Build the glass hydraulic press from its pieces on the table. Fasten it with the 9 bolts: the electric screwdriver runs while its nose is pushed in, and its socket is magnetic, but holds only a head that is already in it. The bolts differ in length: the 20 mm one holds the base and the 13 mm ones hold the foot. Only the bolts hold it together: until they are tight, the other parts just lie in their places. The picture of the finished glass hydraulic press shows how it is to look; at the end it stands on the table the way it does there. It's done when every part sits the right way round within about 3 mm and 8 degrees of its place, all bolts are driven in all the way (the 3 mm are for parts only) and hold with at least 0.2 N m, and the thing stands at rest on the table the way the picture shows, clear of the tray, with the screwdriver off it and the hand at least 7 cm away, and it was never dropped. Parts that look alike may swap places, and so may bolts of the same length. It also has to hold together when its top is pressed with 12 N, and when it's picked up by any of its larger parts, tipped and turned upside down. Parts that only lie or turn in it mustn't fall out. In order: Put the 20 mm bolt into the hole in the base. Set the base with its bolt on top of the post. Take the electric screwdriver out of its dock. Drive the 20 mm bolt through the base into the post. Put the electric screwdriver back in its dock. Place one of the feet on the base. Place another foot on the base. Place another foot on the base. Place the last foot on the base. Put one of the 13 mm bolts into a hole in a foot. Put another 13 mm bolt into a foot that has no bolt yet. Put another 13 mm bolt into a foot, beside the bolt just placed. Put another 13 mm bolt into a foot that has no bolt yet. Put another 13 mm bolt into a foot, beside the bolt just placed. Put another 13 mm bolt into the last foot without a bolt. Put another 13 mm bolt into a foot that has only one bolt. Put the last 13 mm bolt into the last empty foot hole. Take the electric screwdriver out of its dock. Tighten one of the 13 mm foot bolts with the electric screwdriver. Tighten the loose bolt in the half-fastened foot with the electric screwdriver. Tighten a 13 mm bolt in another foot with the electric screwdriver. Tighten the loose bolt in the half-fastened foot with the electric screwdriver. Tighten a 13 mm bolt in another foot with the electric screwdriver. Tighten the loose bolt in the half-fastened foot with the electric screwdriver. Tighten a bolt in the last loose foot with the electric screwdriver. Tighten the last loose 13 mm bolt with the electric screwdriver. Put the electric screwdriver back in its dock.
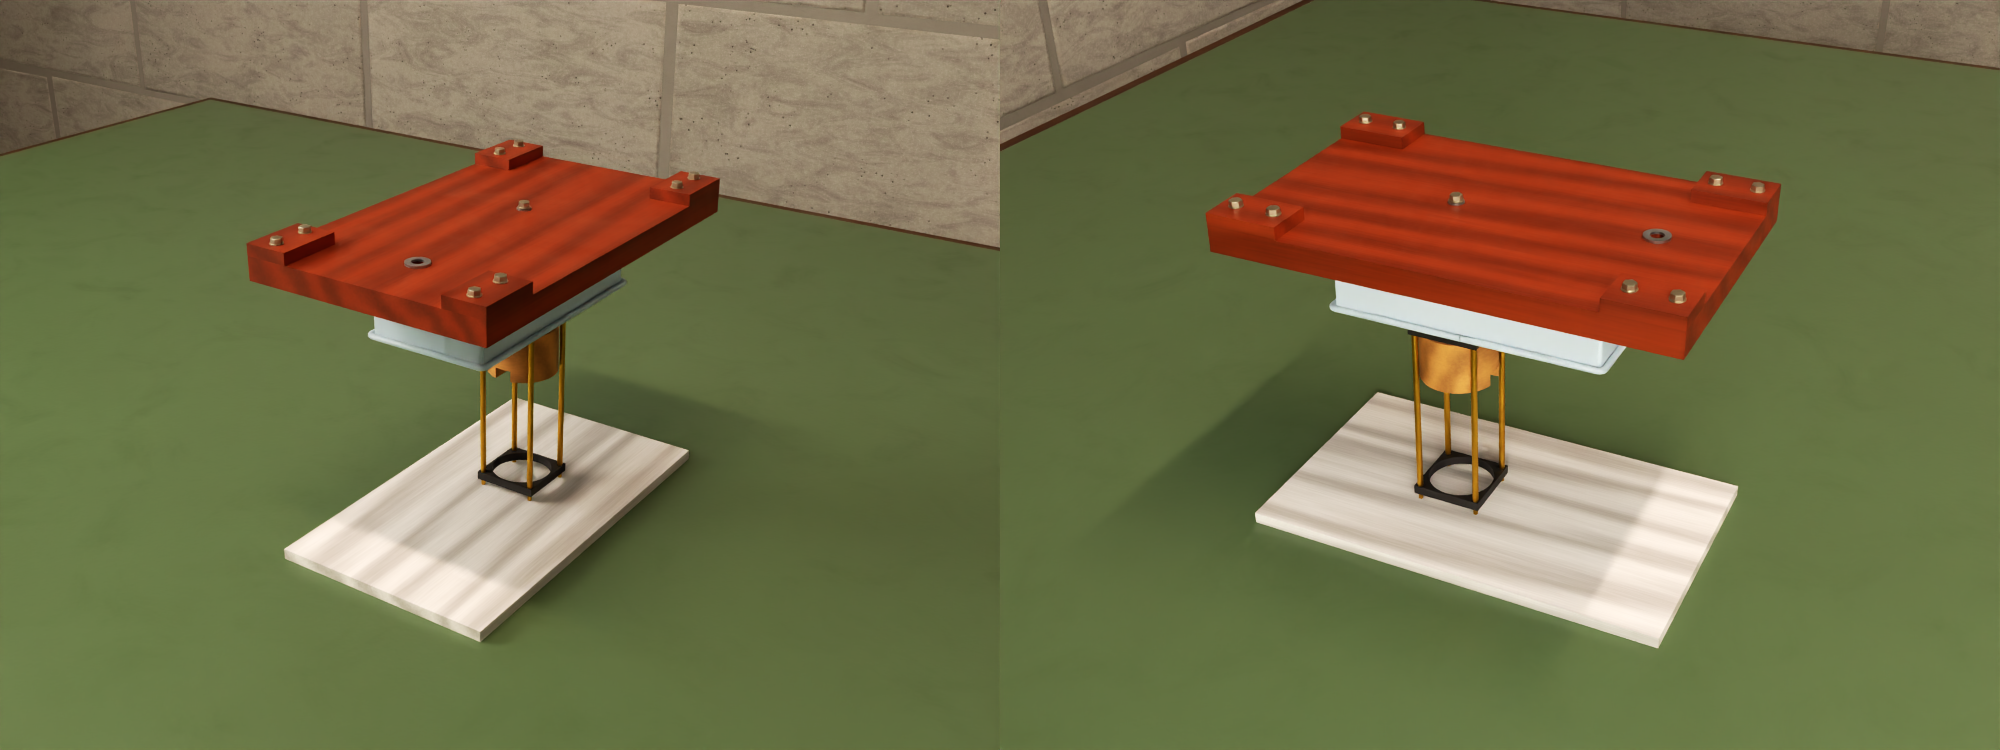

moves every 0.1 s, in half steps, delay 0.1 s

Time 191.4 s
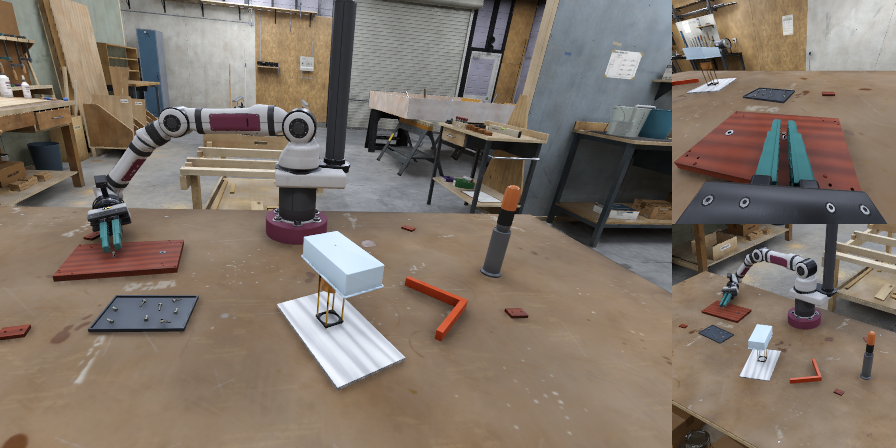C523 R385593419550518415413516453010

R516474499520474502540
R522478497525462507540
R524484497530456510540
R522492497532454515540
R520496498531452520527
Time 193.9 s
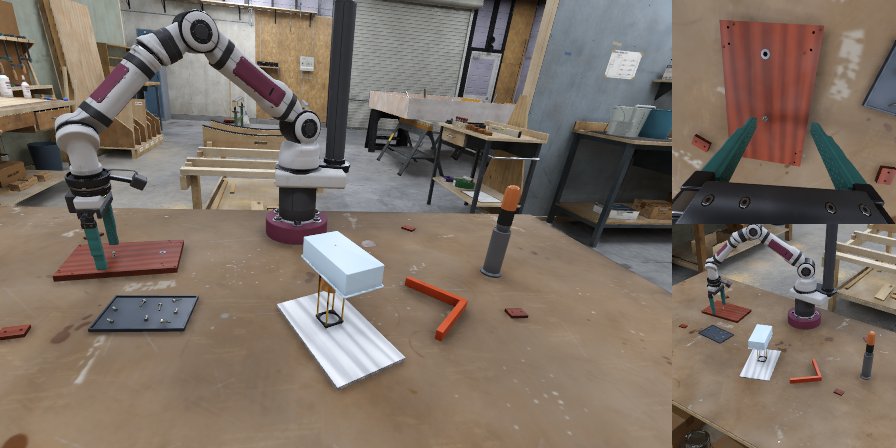C523 R387594412497599512526512404080

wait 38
R502502499
R502504499
R500508500
R500510500
R500510500
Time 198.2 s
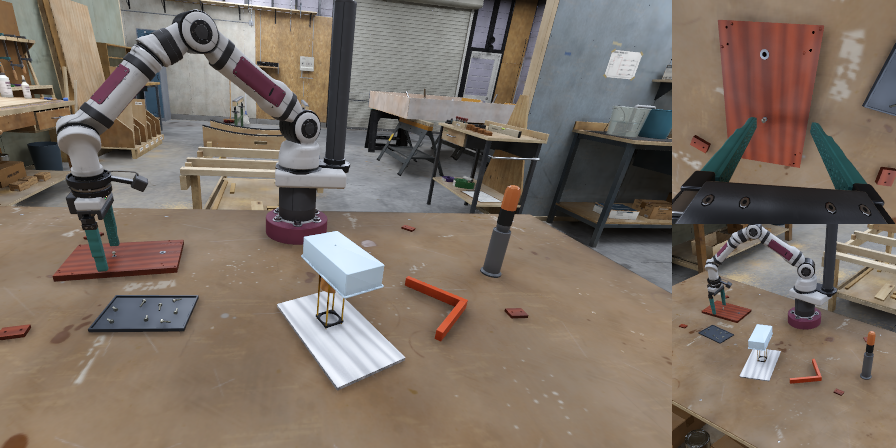C523 R387595412497599512526512404080

R500510500
R498510501
R498510501
R500510500
R500508500
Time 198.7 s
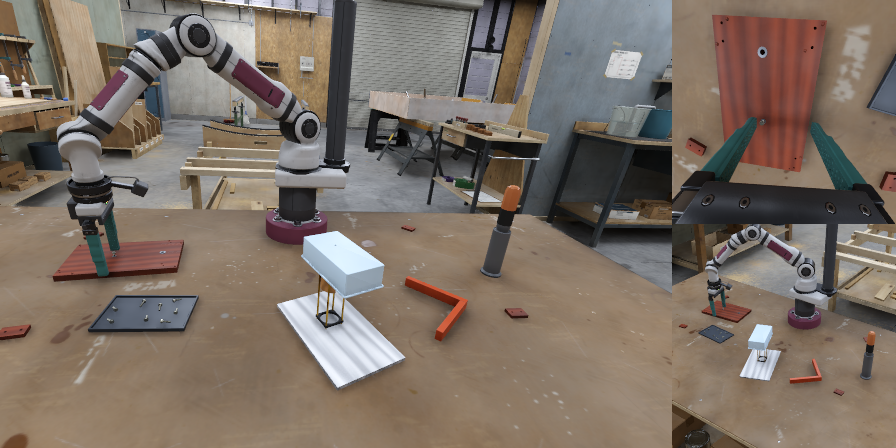C523 R387598412497599512526512404080

R500506500
hold
hold
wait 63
R500500500500500500460
R500500500500500500460
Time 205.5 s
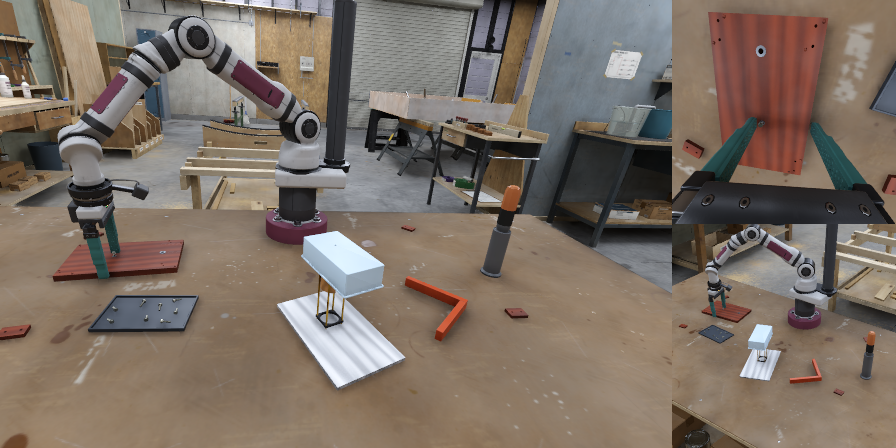C523 R387599412497599512526512404080

R500500500500500500460
R500500500500500500460
R500500500500500500460
R500500500500500500460
hold
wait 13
